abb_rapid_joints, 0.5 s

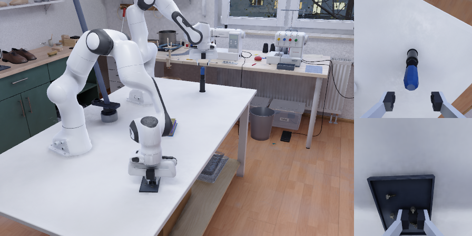R joints 17 35 -26 128 38 24 31, 567 -477 777, -1 0 -100, 94 33 -1, 11. L joints -5 -13 -44 149 -13 41 -106, 350 676 971, 0 0 -100, 93 38 -1, 54. Camera 1158 -1452 1587, -40 82 -42, 90 42 -2
T_ROB_R: MoveAbsJ [16.9,35.4,-25.5,128.1,37.7,24.1,31.1], vmax, fine, tool0;
T_ROB_R: g_MoveTo 11.2;
T_ROB_L: MoveAbsJ [-5.2,-12.5,-43.5,149.0,-13.3,41.2,-105.8], vmax, fine, tool0;
T_ROB_L: g_MoveTo 53.5;

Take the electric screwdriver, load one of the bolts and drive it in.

T_ROB_R: MoveAbsJ [16.4,35.7,-25.5,127.6,37.7,24.3,30.8], vmax, fine, tool0;
T_ROB_R: g_MoveTo 8.2;
